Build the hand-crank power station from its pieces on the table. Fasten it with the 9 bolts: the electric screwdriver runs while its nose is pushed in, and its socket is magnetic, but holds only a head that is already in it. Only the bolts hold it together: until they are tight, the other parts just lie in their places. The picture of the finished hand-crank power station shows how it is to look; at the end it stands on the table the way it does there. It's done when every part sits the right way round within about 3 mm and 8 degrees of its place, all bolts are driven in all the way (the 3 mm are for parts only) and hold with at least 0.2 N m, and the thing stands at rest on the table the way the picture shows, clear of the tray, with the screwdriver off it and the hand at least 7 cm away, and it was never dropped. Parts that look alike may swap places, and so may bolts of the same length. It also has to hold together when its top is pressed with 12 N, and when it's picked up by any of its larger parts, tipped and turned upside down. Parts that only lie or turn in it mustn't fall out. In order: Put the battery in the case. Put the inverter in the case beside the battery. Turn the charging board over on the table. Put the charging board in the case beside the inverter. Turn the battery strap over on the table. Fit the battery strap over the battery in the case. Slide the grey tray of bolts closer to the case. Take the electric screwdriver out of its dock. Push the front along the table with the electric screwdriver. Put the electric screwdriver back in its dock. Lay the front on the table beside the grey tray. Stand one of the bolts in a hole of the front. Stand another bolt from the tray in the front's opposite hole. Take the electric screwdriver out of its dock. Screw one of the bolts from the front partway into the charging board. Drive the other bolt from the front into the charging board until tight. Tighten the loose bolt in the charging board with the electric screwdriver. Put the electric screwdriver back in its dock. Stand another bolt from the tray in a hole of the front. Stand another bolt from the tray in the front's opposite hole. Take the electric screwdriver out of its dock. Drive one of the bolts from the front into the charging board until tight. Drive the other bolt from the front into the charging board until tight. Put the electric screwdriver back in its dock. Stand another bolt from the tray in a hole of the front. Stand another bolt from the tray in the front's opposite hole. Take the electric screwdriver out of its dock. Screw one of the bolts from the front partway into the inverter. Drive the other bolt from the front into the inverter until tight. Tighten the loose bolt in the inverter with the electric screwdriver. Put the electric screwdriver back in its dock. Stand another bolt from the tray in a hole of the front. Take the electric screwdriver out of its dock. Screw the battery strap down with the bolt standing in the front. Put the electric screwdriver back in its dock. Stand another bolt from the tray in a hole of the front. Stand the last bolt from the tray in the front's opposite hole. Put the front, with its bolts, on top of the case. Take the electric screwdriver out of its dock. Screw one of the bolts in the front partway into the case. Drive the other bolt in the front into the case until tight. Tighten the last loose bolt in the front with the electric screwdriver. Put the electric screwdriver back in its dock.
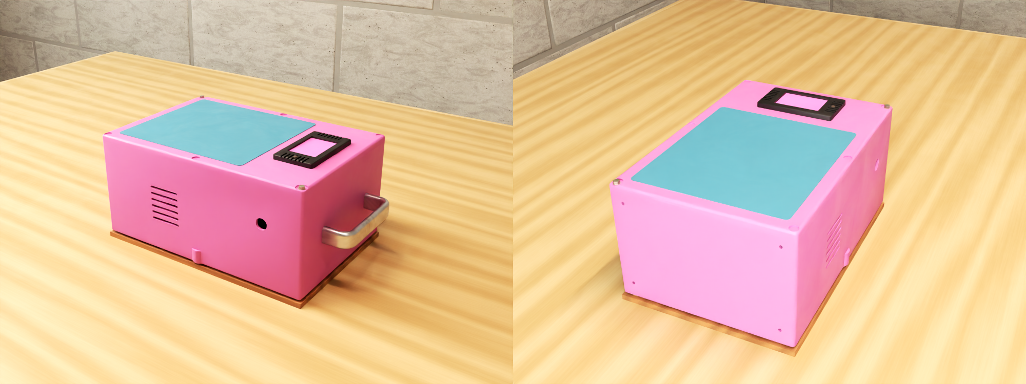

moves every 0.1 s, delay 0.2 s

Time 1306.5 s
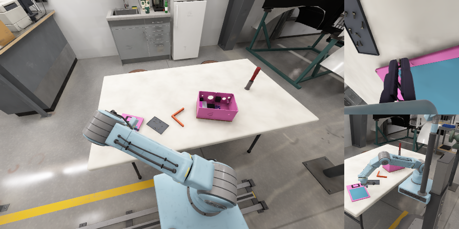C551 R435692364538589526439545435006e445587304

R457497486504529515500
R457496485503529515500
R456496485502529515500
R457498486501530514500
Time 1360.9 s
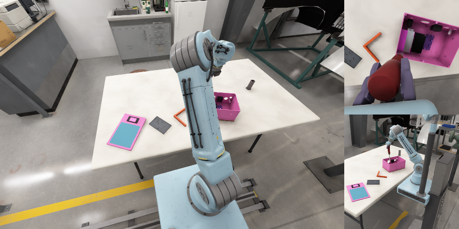C551 R564618419499593536596491525034e517547340

R551500521505513502500
R550504520505512502500
R541513515504510502500
R529522511503507501500
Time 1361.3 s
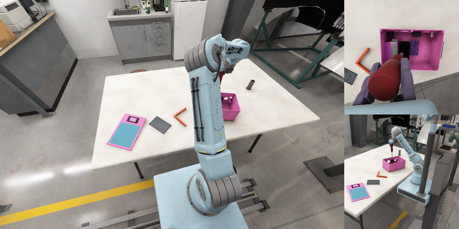C551 R588619429504590542600494502034e530556351

R514530506501504500500
R503536502500501500500
R498540500
R499538500
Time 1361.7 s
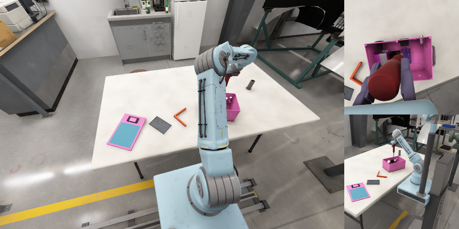C551 R596632432507589544600495495034e535564356

R499532499
R499524498
R499511499
R499503499
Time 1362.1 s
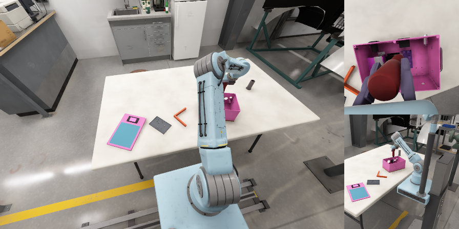C551 R596645432507589544600495496034e536570360

hold
hold
hold
hold
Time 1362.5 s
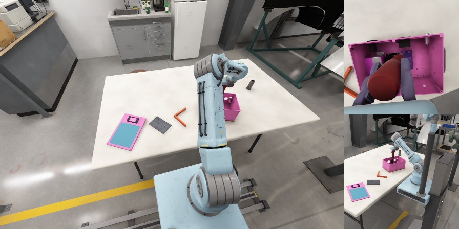C551 R596647432507590544600495496034e536570360

hold
hold
hold
hold
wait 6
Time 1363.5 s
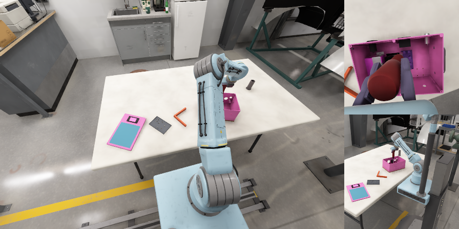C551 R596647432507590544600495496034e536570360

hold
hold
hold
hold
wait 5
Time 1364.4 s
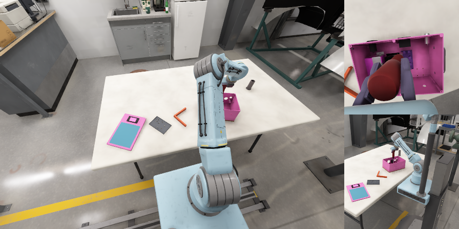C551 R596647432507590544600495496034e536570360

hold
hold
hold
hold
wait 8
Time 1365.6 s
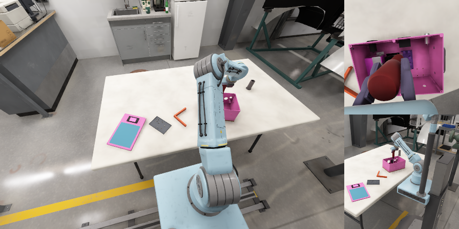C551 R596647432507590544600495496034e536570360

hold
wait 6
R499500501
R498503502
R498505502
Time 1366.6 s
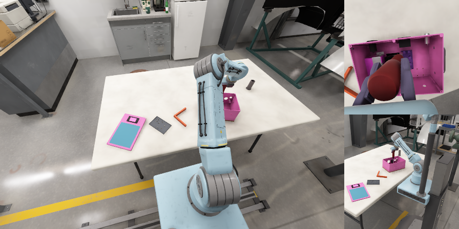C551 R596647432507590544600495496034e536570360

R499506501
R500506501
R500507500
R500506500e499506503
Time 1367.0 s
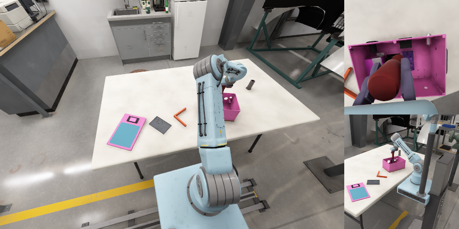C551 R595650433507590544600495496034e536572361

R500504500
R500502500
hold
R500500499
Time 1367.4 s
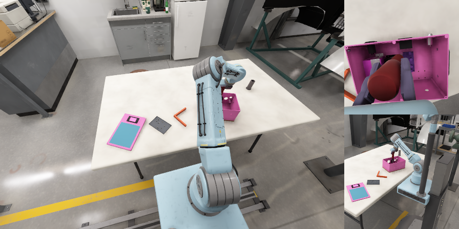C551 R595652433506590544600495496034e535574362

R500501500
hold
hold
hold
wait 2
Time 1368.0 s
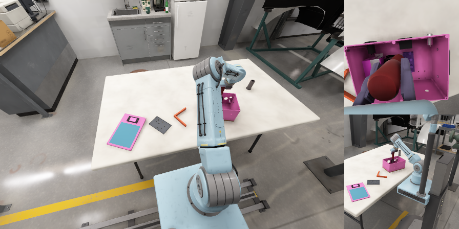C551 R596652433506590544600495496034e536574362

hold
hold
R500501499
R501501498
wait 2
R500501501
R499500503
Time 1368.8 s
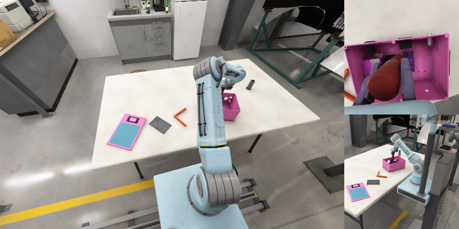C551 R596652432506589545600495495034e536573362

hold
hold
R500500501
hold
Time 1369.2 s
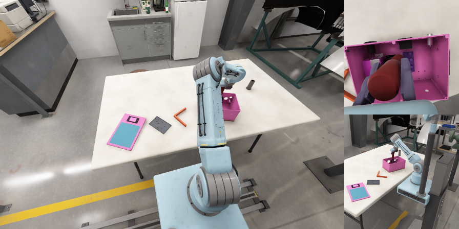C551 R596652433506590544600495496034e536574362

hold
hold
hold
hold
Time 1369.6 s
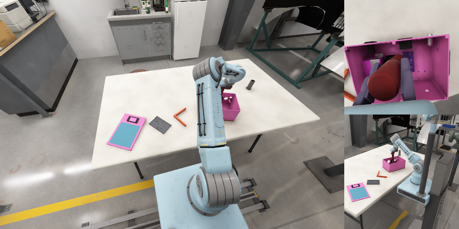C551 R596652433506590544600495496034e536574362

R500500500
R500500498
R500500497
R500500497
R500500499
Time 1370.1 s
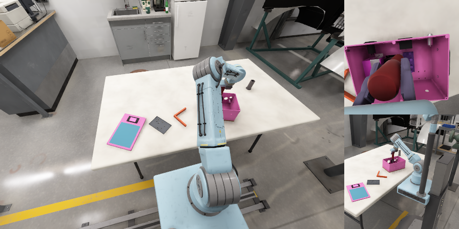C551 R596652433507589544600495496034e536574362

R501499502
R501499504
hold
R500499500
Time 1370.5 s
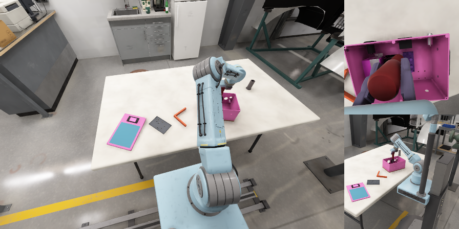C551 R596653433506590544600495496034e536574362

R498500498
R497500497
R498500497
hold
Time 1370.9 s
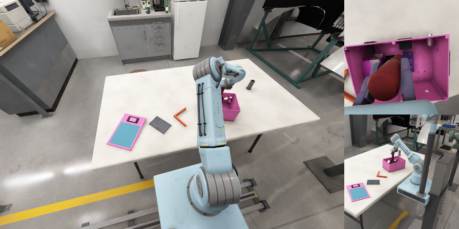C551 R595653433507589544600495496034e535574362

hold
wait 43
R501500500
hold
R500501500
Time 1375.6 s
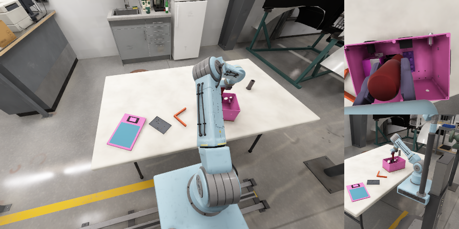C551 R595653432507590544600495496034e535574362

R500501500
R500502499
R500502499
R500501500
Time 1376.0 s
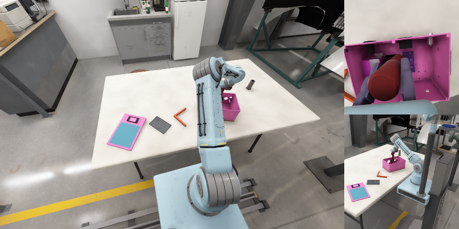C551 R596654432507590544600495496034e536574362

R501500501
R502500501
hold
hold
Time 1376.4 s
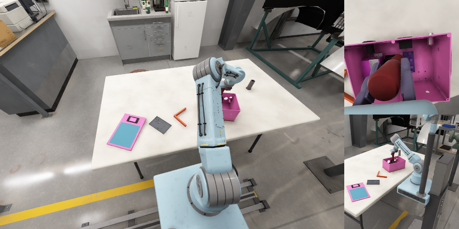C551 R596654433506590544600495496034e536575362

R499500500
R497500500
hold
R499500500
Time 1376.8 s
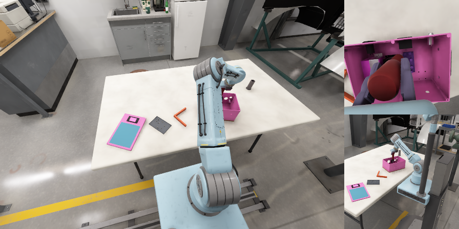C551 R595654433507590544600495496034e536575362

R502500499
R503500499
hold
hold
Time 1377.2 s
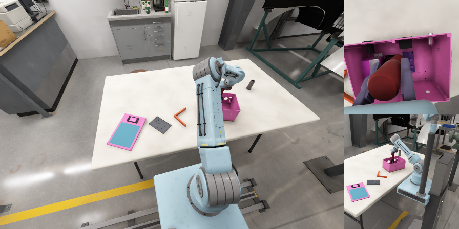C551 R596654432506589544600495496034e536574362

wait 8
R500501500
R500502500
hold
R500503500
hold
R500503500
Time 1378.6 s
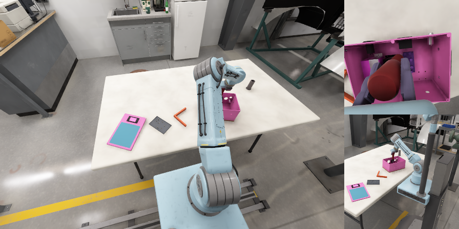C551 R596655432506589544600496496034e536574362

hold
hold
R500503500
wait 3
R500503501
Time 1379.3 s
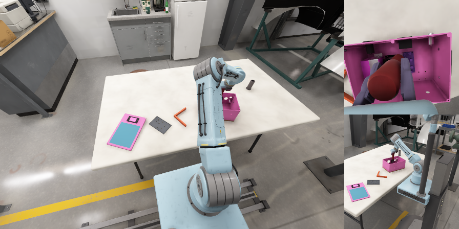C551 R596655432506589544600495496034e536575362

R500504501
hold
hold
hold
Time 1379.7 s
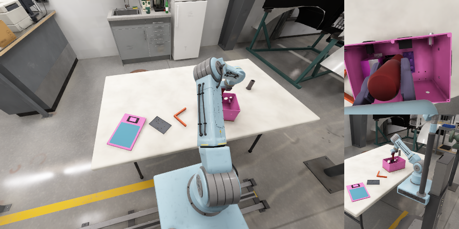C551 R596655433506590544600495496034e536575362

hold
hold
hold
hold
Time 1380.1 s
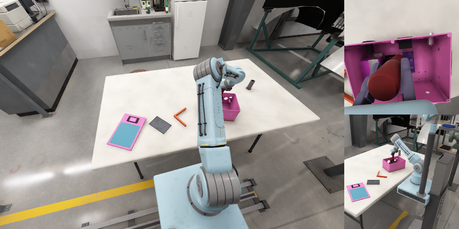C551 R596655433506590544600495496034e536575363

R500503500
hold
hold
hold
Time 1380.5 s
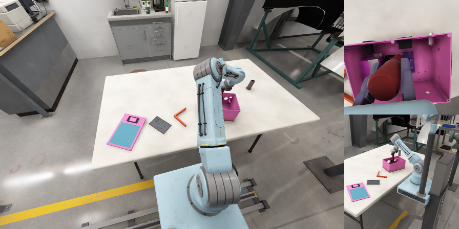C551 R596655432506589544600495496034e536575362

hold
hold
hold
hold
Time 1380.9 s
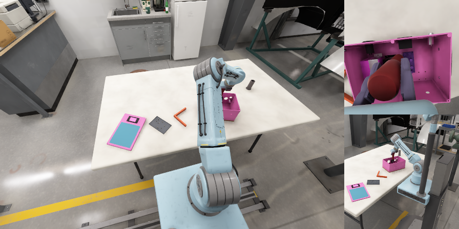C551 R596655432506589544600495496034e536575362

hold
hold
hold
hold
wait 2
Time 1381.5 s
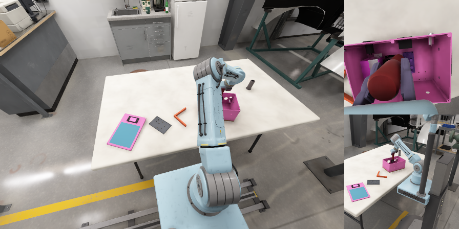C551 R596655432506589544600495496034e536575362

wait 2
R500501500
R500500500
R500499500
R500498500
R500497500
R500496500
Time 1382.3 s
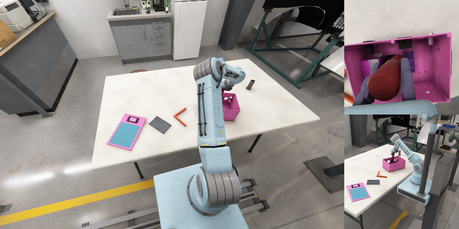C551 R596655432506589544600495496034e536574362

hold
R500495500
hold
R499497500
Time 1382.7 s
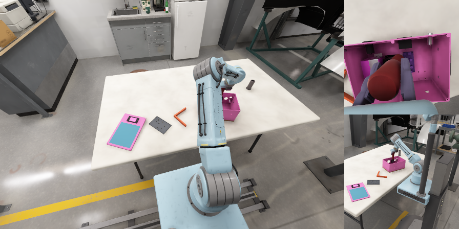C551 R596654432506590544600495496034e536574362

R499495499
R499493499
R500491500
R500489501
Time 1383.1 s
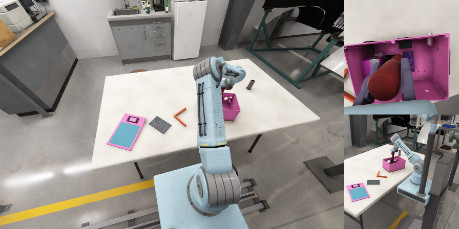C551 R596652432507589544600495496034e536573361

R500487500
R499486500
R499491500
R500496500
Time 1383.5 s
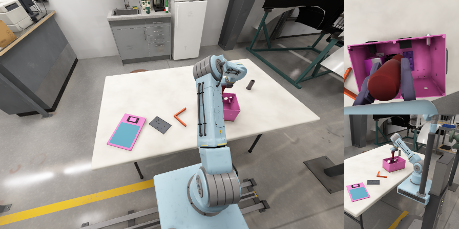C551 R595647433507590544600495496034e535571360

hold
hold
hold
hold
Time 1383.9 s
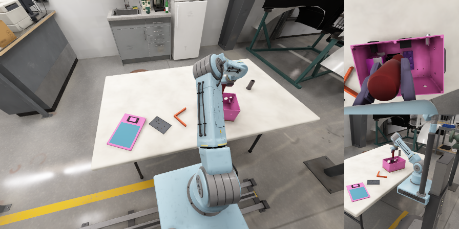C551 R596646433507590544600495496034e535570360

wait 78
R500490499
R500479499
R500468499
R500463500
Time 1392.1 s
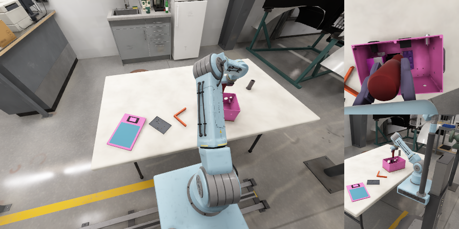C551 R595641432506590544600495496034e535569359

R497462500499499500500
R493464499499497499500
R477476495497491498500
R460490490495484497500
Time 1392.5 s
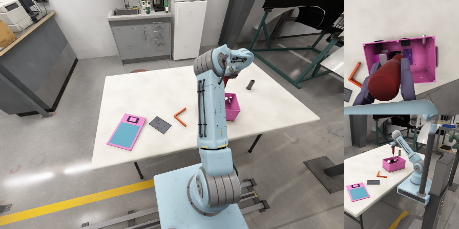C551 R594627432506590543600494498034e534562355

R449500488493481496500
R447503489493480497500e472489489
R446504489493478497500
R447504489493478497500
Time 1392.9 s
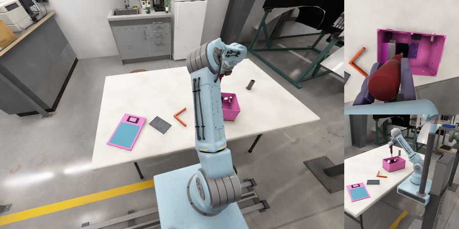C551 R575625428500593536597490524034e524556350

R447504488494478498500
R446504488494478499500
R446504489495478499500
R447505489495478500500
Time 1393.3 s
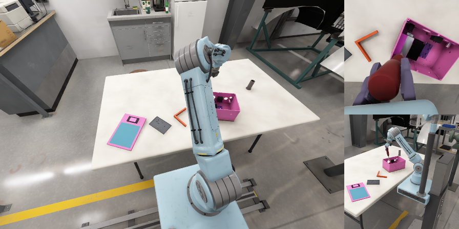C551 R552627423494596527583490555034e514552344

R446506488495478500500
R446505488496478501500
R446506488496478501500
R447505487496478502500
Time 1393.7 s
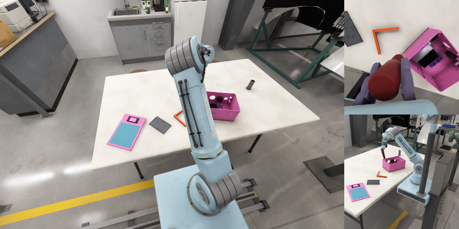C551 R529630418487598517561494579034e508549339

R447504487497478502500
R448502488498477503500
R449502488498478503500
R450502487498478504500
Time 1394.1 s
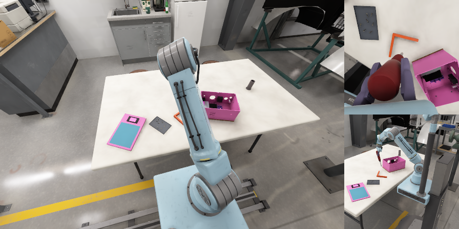C551 R506632413480598507531499595034e503548336

R448503487498478505500
R449504489499478505500
R448504490499479505500
R447502488499479506500
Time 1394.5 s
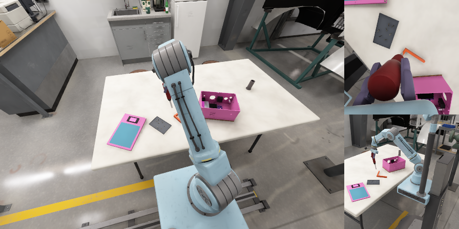C551 R484634408473596498498502600034e499550336

R448503488500479506500
R450505489501479507500
R451509489501479507500e485515505
R452515488501481507500
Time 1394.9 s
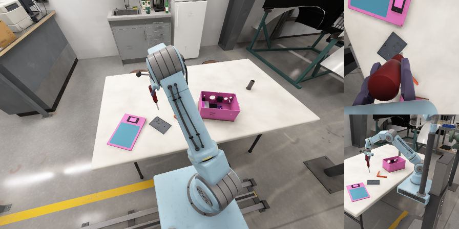C551 R461636403467594488467500594034e494554337

R465525491501487505500
R483534496500493503500
R496532499
R501524500
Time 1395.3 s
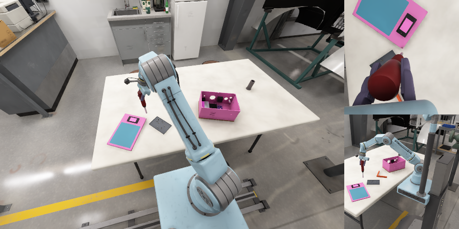C551 R446646400463591482448496585034e488563340

R502513499
hold
hold
hold
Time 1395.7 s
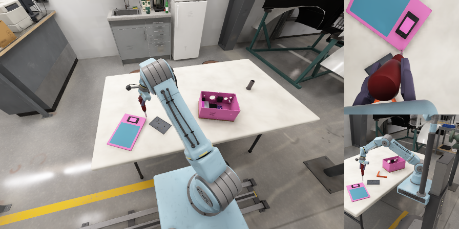C551 R446654399462591481448496585034e487566342

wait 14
R500499500
hold
hold
hold
hold
hold
hold
hold
R499499499
R497500498
R495502498
